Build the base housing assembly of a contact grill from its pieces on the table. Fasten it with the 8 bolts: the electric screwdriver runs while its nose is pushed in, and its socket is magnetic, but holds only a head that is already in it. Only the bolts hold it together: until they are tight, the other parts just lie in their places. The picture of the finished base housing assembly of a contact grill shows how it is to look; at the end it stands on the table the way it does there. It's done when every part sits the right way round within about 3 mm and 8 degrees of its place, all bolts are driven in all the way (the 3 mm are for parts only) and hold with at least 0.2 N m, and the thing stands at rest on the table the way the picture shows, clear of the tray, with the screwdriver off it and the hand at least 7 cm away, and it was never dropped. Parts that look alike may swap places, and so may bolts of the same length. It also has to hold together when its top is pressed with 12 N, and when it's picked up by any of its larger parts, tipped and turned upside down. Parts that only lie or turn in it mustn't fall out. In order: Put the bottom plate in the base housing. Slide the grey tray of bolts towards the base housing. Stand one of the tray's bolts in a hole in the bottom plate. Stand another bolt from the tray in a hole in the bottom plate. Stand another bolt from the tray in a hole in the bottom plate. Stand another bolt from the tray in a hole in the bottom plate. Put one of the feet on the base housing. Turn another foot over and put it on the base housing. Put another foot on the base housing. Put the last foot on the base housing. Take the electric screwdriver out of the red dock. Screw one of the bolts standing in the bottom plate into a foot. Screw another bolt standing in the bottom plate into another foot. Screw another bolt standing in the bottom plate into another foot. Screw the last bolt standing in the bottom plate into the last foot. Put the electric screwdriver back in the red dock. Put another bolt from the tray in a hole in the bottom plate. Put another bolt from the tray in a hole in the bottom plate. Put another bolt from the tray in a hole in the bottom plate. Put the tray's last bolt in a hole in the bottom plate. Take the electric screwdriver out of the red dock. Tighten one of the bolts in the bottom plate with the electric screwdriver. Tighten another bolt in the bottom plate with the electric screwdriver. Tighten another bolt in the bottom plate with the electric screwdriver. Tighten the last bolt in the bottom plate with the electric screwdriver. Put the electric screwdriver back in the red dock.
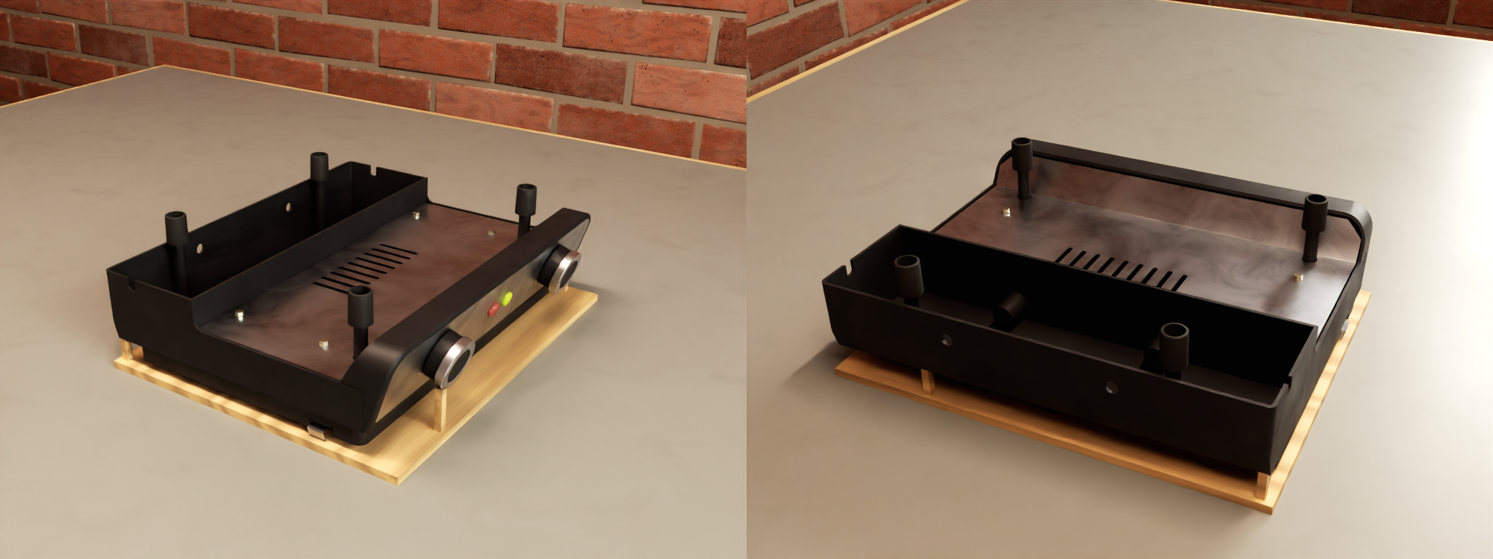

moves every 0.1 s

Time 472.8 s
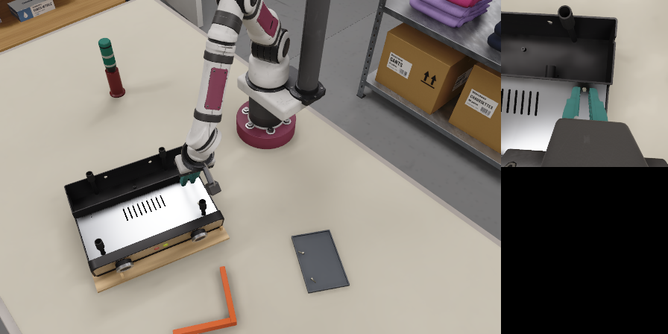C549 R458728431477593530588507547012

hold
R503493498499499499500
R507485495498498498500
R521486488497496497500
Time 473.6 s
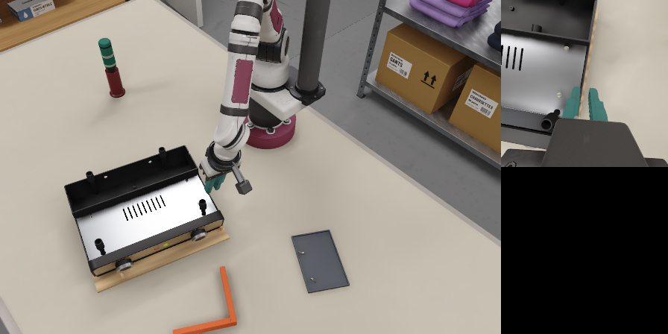C549 R476725421481596521584505555012

R547509465495494494500
R546509462495494494500
R545508461495494494500
R545508461495494493500
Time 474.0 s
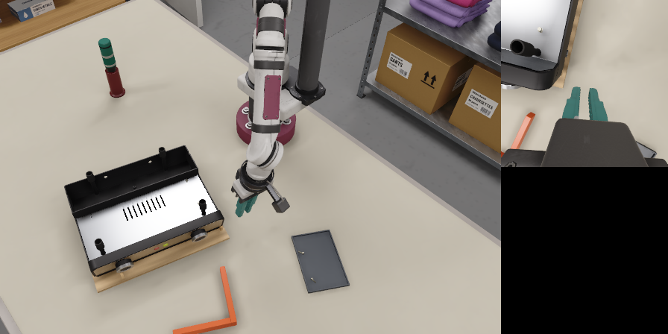C549 R495728407485598514579503561012

R545507460494493493500
R545507459494493493500
R544507459495494493500
R544506460495494493500
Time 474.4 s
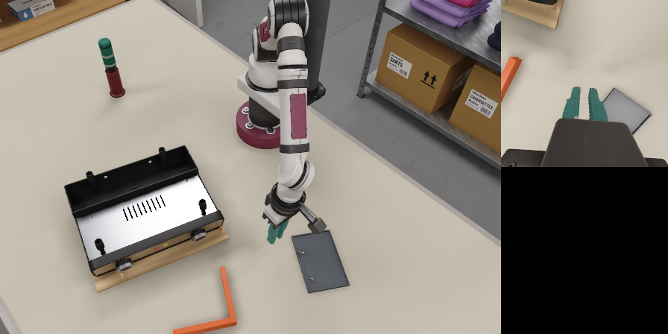C549 R513731391493599507573501568012

R544505460495494493500
R538506465495494494500
R530509472496495495500
R519513482
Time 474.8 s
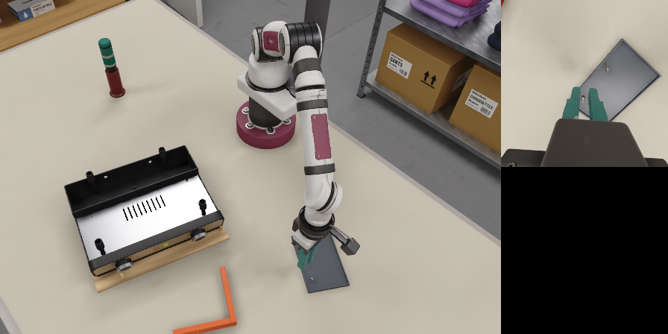C549 R528733377499600502567499574012

R509516490498499498500
R504512496
R501506498
R500501499
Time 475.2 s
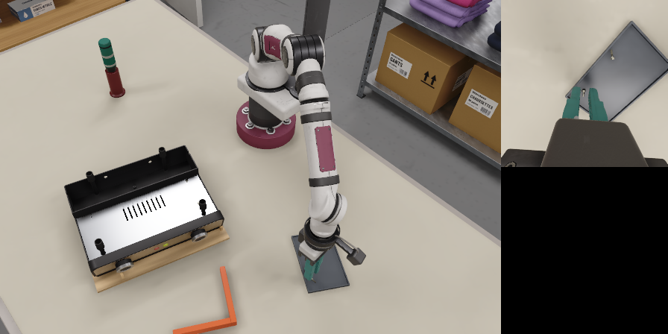C549 R530738374501600500567499574012

hold
hold
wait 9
R500501500
R500504500500499500500
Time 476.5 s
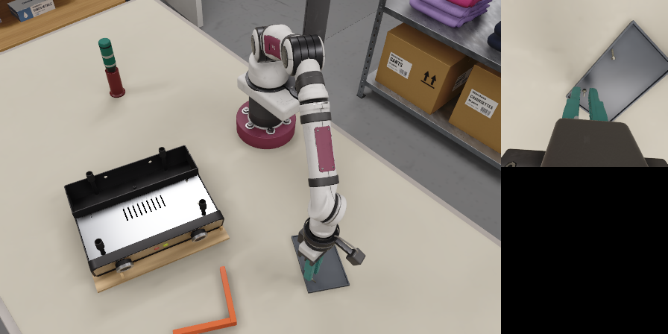C549 R530738374501600500567499575012

R500508499500498500500
R500510499
R500510500500498500500
R500506501
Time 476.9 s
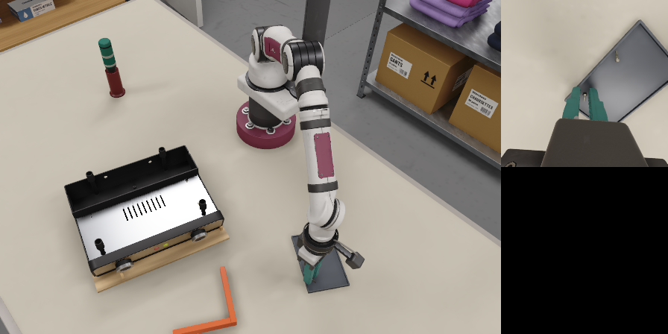C549 R530742374501600500564499576012

hold
R501501500
hold
R500501500500500500497
R500501500
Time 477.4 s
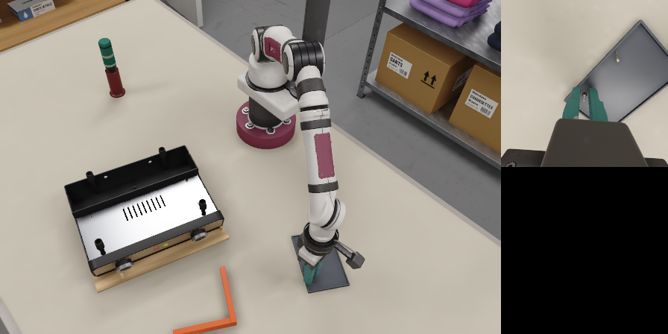C549 R530742374501600500564500577012

hold
R500501500500500500497
hold
hold
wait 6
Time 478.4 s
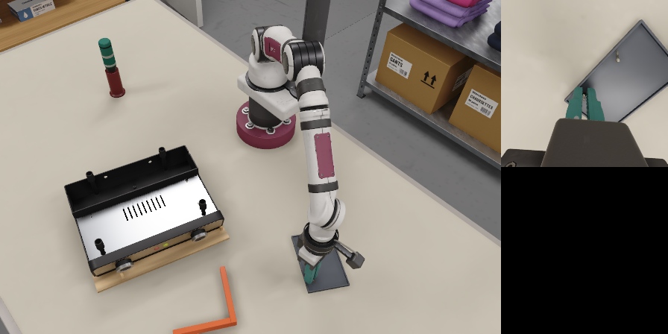C549 R530742374501600500564500577006

R500499501501499500500
R500494500501496500500
R500492499500490500500
R499494499500481500500
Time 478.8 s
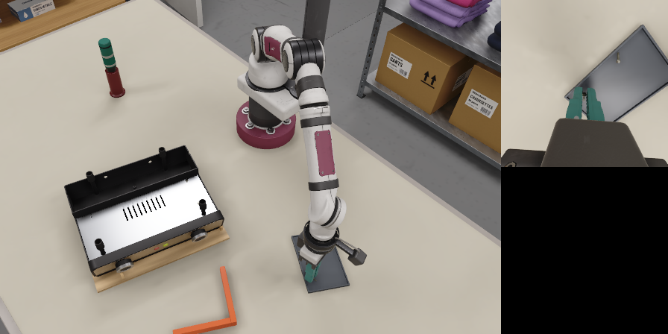C549 R531740373501600500556499583006

R499498500500475500500
R499499499500472500497
R500500499500474500500
R500500500500505500500
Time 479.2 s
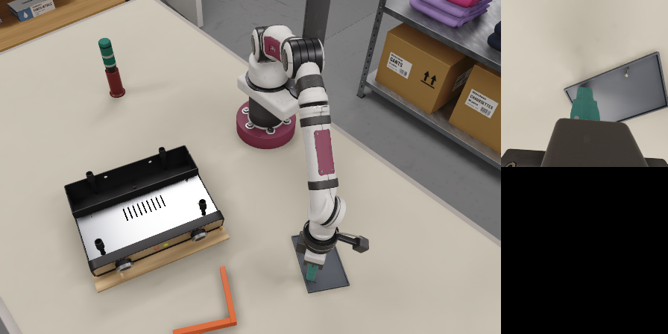C549 R531740373501600500525499597000

hold
hold
hold
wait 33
R500500500500500500514
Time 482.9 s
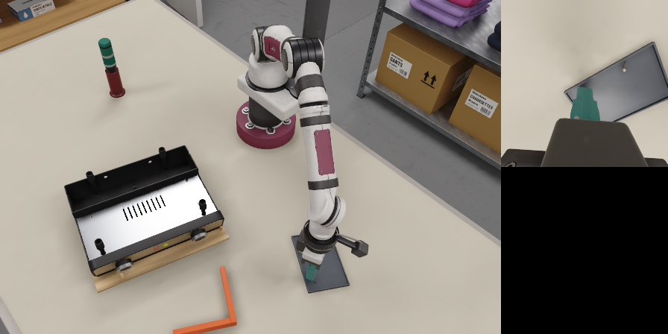C549 R530740373501600500539500592000

R500500500500500500512
hold
hold
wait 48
R500500500500499500500
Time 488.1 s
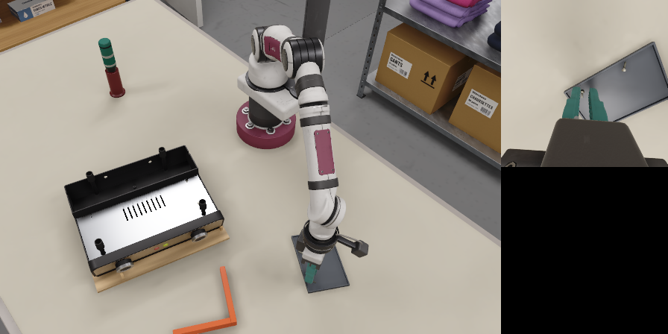C549 R530740373501600500539500592012

R501500500500496500500
R503500499500492500500
R504500497500488500500
R504500497501485500500
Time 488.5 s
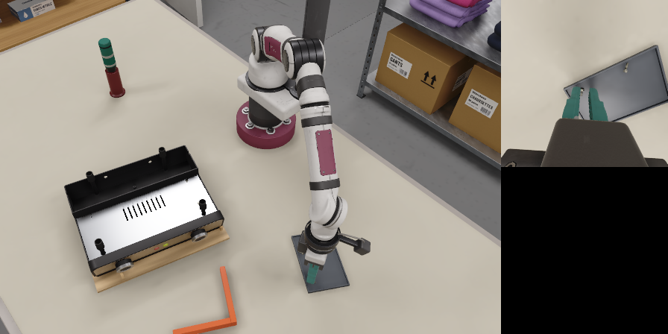C549 R531740373501600500529499596012

R503500498500487500500
R503501499500491500500
hold
R500500499500498500500
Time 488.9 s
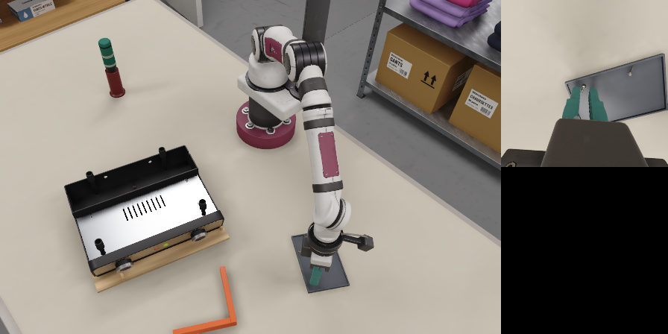C549 R533740372500600501516499599012

hold
hold
hold
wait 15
R500503500
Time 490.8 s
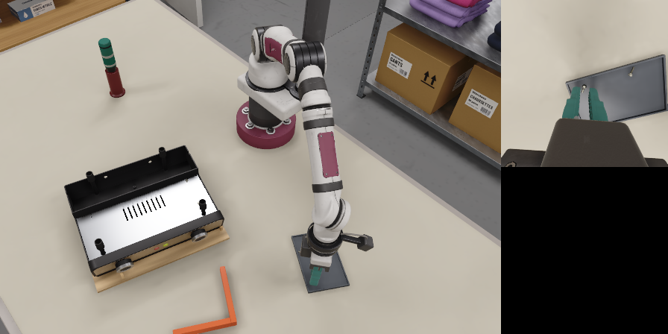C549 R533740372500600501515499599012

R500506500
R500507500500499499500
R500507500
hold
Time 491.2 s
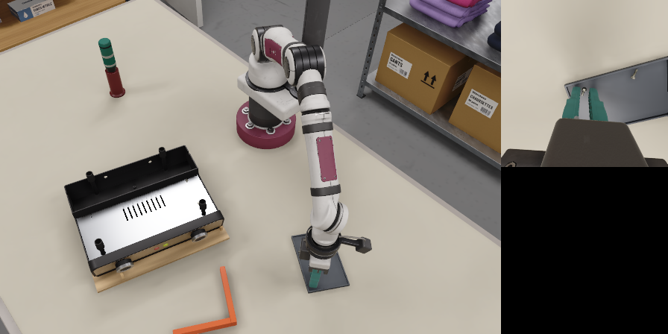C549 R533743372501600501514499599012

hold
hold
R500500499500500500497
hold
R500500500
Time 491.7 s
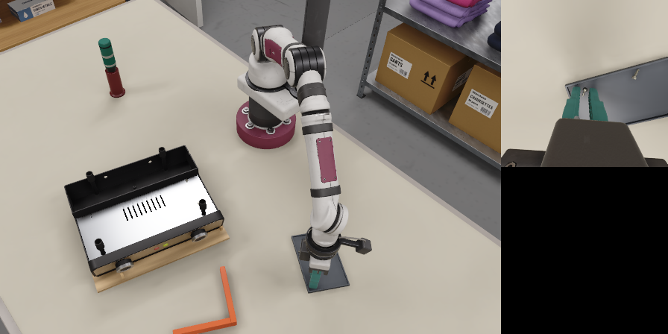C549 R533743371501600501514499599008

hold
R500500500500500500497
hold
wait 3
R501500500500500500505
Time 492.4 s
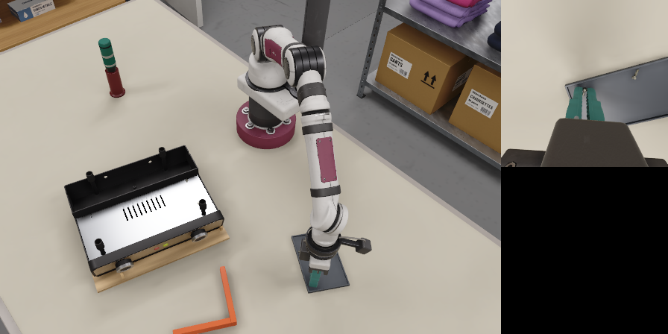C549 R533743371501600501514499599006

hold
R500500500
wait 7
R501500501
R504499502
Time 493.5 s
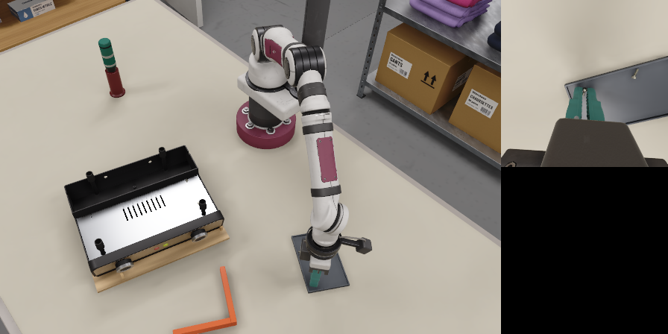C549 R533743372501600501514499599006

R506499503
R506500502
R505501502
hold
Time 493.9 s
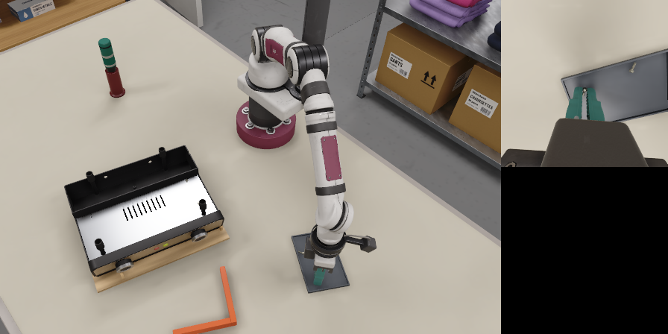C549 R535743373501600501514499599006

hold
hold
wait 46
R500500500500500500515
R500500500500500500506
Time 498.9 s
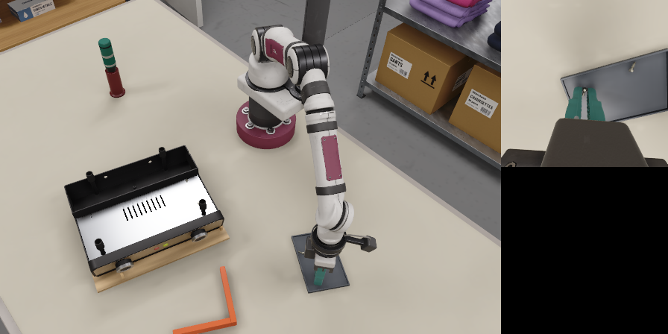C549 R535743373501600501514499599015

hold
R500500500500500500496
hold
R501499500500500497500
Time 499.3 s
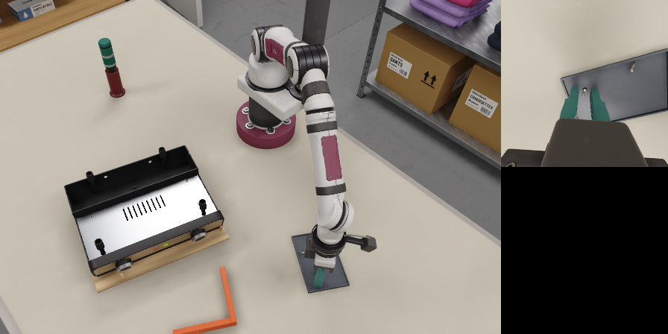C549 R535743373501600501514499599017

R503497499499501491496
R504494499497503484500
R503492500496504479500
R502491500495505476500
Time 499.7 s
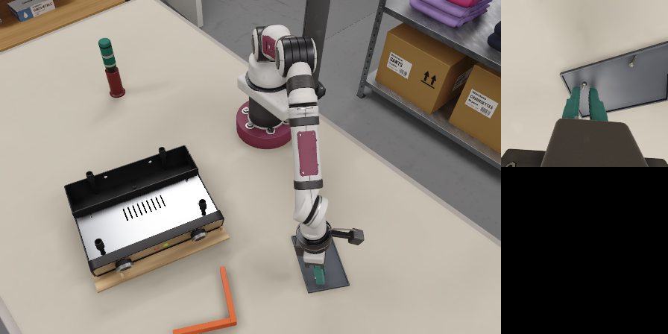C549 R536740373525597496518499598012

R502492499494505474500
R501492499493505473500
R499492500493504473500
R498492500493504474500
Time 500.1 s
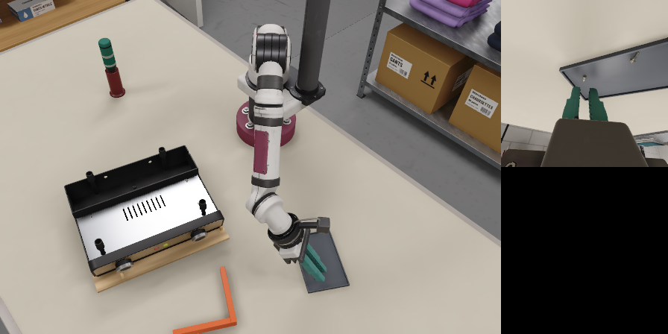C549 R536738373557581485524500597012

R498493500492505474500
R498495499492505476500
R497498499493504479500
R497503499495502485500
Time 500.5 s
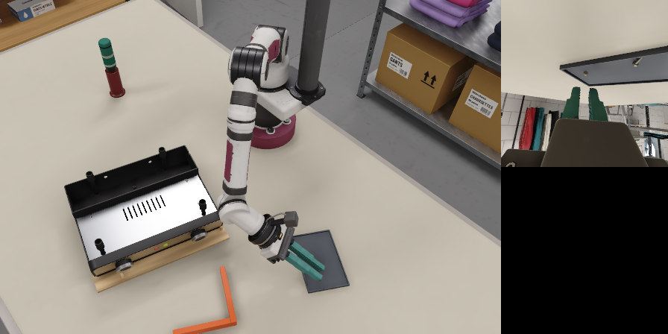C549 R534737373578557474531501595012

R498510500
R499510500
R500505500
hold
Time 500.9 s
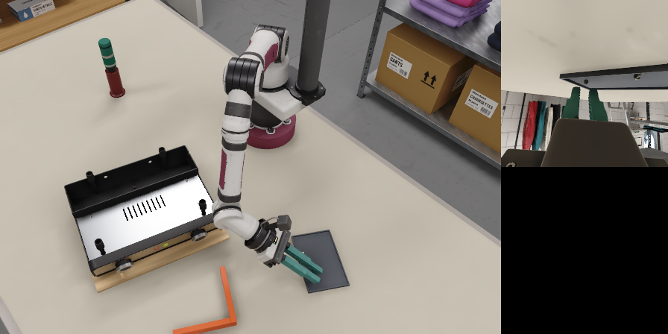C549 R534740373580554473531501595012

hold
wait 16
R500502500
R499504501
R499506501
